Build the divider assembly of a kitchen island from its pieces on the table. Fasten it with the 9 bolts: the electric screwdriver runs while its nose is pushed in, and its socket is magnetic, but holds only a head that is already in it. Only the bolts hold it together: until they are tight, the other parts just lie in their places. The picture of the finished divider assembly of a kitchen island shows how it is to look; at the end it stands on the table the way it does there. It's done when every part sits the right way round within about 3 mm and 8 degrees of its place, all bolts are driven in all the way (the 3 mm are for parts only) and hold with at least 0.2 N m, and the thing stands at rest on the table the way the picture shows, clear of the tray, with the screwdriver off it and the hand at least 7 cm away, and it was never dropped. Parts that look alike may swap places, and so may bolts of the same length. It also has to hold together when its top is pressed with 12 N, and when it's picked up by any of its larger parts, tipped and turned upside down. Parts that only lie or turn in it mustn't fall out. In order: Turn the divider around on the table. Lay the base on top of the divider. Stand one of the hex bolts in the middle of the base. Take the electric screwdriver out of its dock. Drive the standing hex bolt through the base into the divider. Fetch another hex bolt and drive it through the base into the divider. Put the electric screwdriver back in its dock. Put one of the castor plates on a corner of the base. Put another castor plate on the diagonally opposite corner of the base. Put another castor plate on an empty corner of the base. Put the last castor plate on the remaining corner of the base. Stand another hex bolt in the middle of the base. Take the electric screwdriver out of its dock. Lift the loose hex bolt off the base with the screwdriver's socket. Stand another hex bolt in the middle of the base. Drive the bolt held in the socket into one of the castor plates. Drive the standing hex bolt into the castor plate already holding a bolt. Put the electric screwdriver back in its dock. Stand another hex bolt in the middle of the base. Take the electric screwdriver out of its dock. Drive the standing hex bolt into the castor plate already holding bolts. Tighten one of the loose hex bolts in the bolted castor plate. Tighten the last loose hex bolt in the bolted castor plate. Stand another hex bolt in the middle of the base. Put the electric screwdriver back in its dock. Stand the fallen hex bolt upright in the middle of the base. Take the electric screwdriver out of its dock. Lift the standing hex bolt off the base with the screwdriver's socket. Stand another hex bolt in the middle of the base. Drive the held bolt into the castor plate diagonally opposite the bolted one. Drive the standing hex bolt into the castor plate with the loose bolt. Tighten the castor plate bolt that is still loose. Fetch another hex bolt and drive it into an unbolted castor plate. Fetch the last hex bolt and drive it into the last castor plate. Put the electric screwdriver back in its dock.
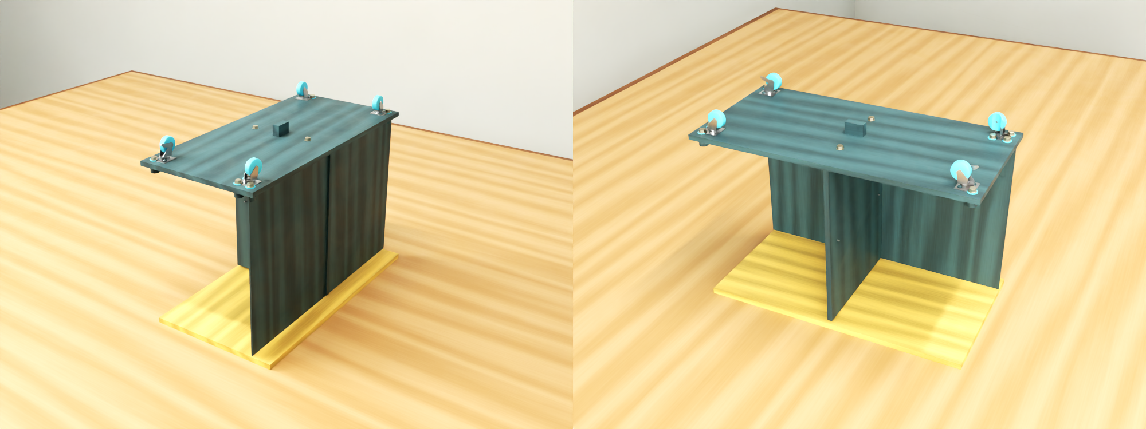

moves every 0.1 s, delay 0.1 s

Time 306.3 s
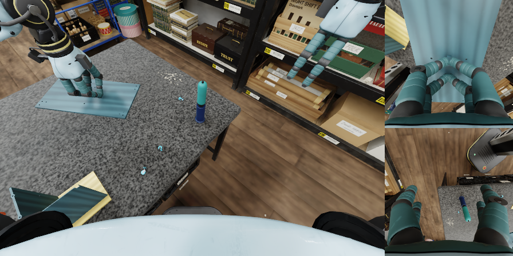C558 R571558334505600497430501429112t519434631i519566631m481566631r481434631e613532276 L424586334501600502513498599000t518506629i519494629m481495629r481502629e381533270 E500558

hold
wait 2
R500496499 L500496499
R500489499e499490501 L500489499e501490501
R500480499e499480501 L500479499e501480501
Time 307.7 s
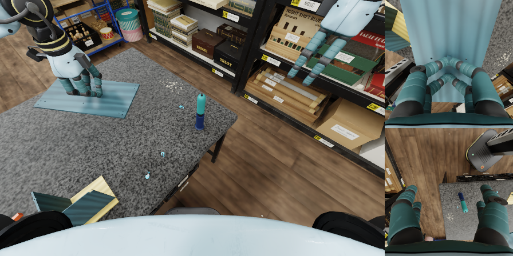C558 R571558333505600497430501429112t519434631i519566631m481566631r481434631e613532276 L424585334501600501513499599000t518506629i519494629m481495629r481502629e381533270 E500558

hold
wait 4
B500500501
B500500506
Li499534473 B500500516
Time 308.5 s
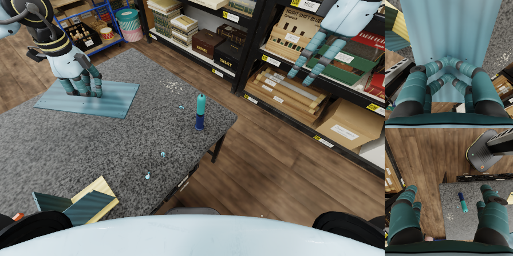C558 R571557333505600497430501429112t519434631i519566631m481566631r481434631e613532276 L424585334501600501513499599000t518506629i519494629m481495629r481502629e381533270 E500558

L500499499 B500500528
Li499534473 B500500539
Li499534473 B500500549
Li499534473 B500500557
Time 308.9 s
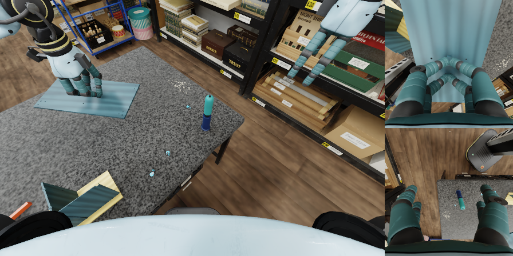C558 R571558333505600497430501429112t519434631i519566631m481566631r481434631e613532276 L424585334501600501513499599000t518506629i519494629m481495629r481502629e381532270 E500558

Li499534473 B500500565
Li499534473 B500500571
Li499534473 B500500576
Li499534473 B500500579
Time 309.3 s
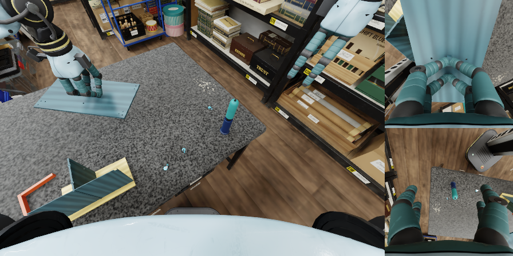C558 R571557333505600497430501429112t519434631i519566631m481566631r481434631e613532276 L424585334501600501513499599000t518506629i519494629m481495629r481502629e381532270 E500558

Li499534473 B500500580
Li499534473 B500500579
Li499534473 B500500578
Lt501478487i499534473 B500500575
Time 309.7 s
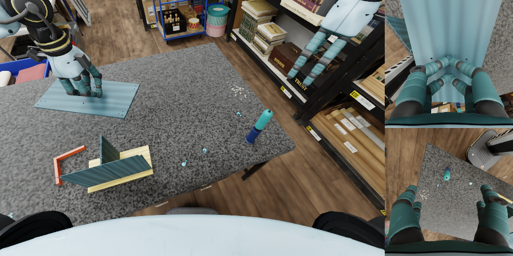C558 R571557333505600497430501429112t519434631i519566631m481566631r481434631e613532276 L424585334501600501513499599000t518506629i519494629m481495629r481502629e381532270 E500558

Li499534473 B500499569
Li499534473 B500499562
Li499534473 B500500554
Li499534473 B500500545
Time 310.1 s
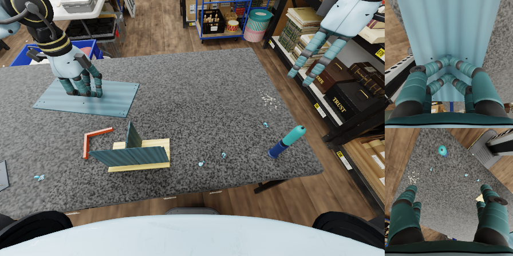C558 R571557333505600497430501429112t519434631i519566631m481566631r481434631e613532276 L424585334501600501513499599000t519506629i519494629m481495629r481502629e382533270 E500558

Li499534473 B500500535
Li499534473 B500500525
Li499534473 B500500513
Lt499478487i499534473
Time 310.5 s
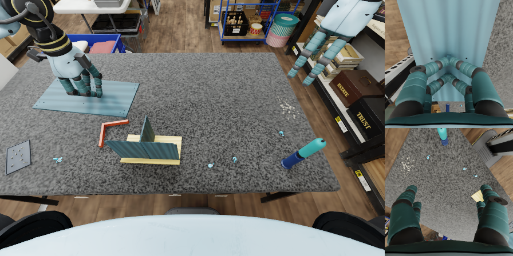C558 R571557333505600497430501429112t519434631i519566631m481566631r481434631e613532276 L424585334501600501513499599000t519506629i519494629m481495629r481502629e382532270 E500558

Li499534473
Li499534473
Li499534473
Li499534473
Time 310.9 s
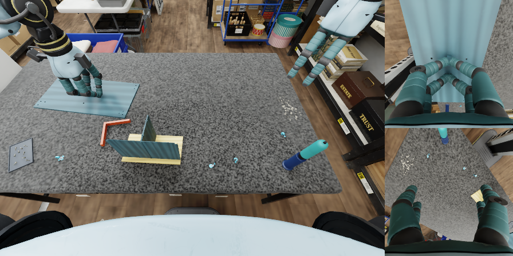C558 R571557333505600497430501429112t519434631i519566631m481566631r481434631e613532276 L424585334501600501513499599000t518506629i519494629m481495629r481502629e381532270 E500558

Li499534473
Li499534473
Li499534473
Li499534473
Li499534473
Li499534473
Li499534473
Li499534473
Li499534473
Lt501478487i499534473
Li499534473
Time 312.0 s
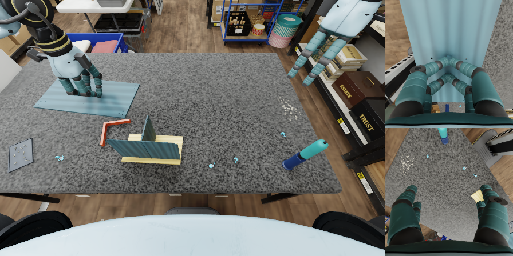C558 R571557333505600497430501429112t519434631i519566631m481566631r481434631e613532276 L424585334501600501513499599000t518506629i519494629m481495629r481502629e381532270 E500558

Li499534473
Li499534473
L504500502i499534473
L510502508500499500500i499534473
